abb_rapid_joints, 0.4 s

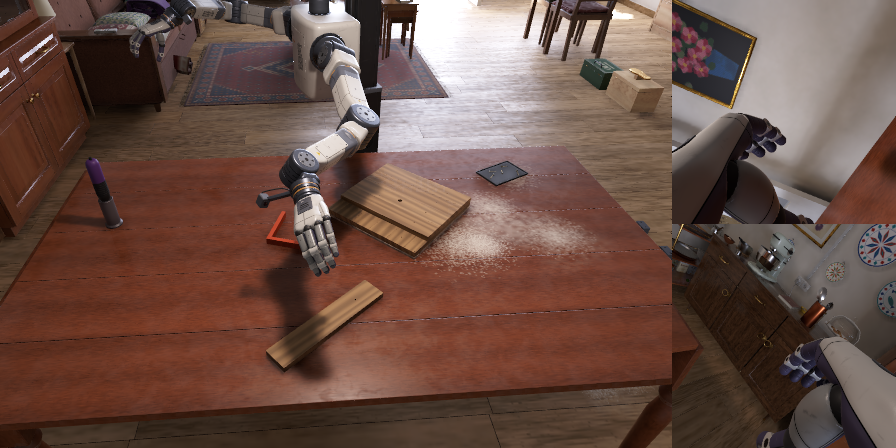R joints 85 60 -71 107 59 -55 39, 640 -239 269, 36 10 -93, 89 24 38, 66, tips 15 7 125, 21 87 126, 4 87 126, -13 87 121, -28 90 109. L joints 27 75 -4 48 5 -53 35, 369 967 202, -24 61 -76, -43 -77 -47, 84, tips 15 3 124, 21 -96 125, 4 -96 126, -13 -97 122, -28 -97 106. Torso joints 596. Base. Camera 587 1634 856, -27 -74 -62, -94 34 0
T_ROB_R: MoveAbsJ [85.2,60.4,-71.1,107.5,58.8,-55.1,38.6], vmax, fine, tool0;
T_ROB_R: g_MoveTo 65.6;
T_ROB_R: Set_thumb [15.0,6.6,124.5];
T_ROB_R: Set_index [21.1,87.1,125.7];
T_ROB_R: Set_middle [3.8,87.3,125.6];
T_ROB_R: Set_ring [-12.5,87.3,121.2];
T_ROB_R: Set_little [-27.5,89.6,109.1];
T_ROB_L: MoveAbsJ [27.1,75.4,-3.5,47.8,5.4,-52.7,34.9], vmax, fine, tool0;
T_ROB_L: g_MoveTo 84.1;
T_ROB_L: Set_thumb [15.2,2.9,124.2];
T_ROB_L: Set_index [20.8,-96.2,125.2];
T_ROB_L: Set_middle [3.7,-96.2,125.6];
T_ROB_L: Set_ring [-12.8,-96.9,121.6];
T_ROB_L: Set_little [-27.7,-97.3,105.9];
Set_torso [596.2];
Set_base [0.0,0.0,0.0];

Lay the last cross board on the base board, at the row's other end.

T_ROB_R: MoveAbsJ [85.3,60.3,-71.1,107.4,58.8,-55.1,38.6], vmax, fine, tool0;
T_ROB_R: Set_thumb [15.0,5.9,123.8];
T_ROB_R: Set_index [21.0,86.7,125.7];
T_ROB_R: Set_middle [4.1,86.9,125.7];
T_ROB_R: Set_ring [-12.5,87.5,121.2];
T_ROB_R: Set_little [-27.7,90.2,108.6];
T_ROB_L: MoveAbsJ [22.1,75.5,1.9,45.4,12.4,-59.1,43.7], vmax, fine, tool0;
T_ROB_L: g_MoveTo 84.2;
T_ROB_L: Set_thumb [15.3,3.0,125.0];
T_ROB_L: Set_index [20.7,-96.7,125.9];
T_ROB_L: Set_middle [3.7,-96.3,125.6];
T_ROB_L: Set_ring [-12.8,-96.7,121.6];
T_ROB_L: Set_little [-27.8,-97.5,106.4];
Set_base [0.1,0.2,0.0];
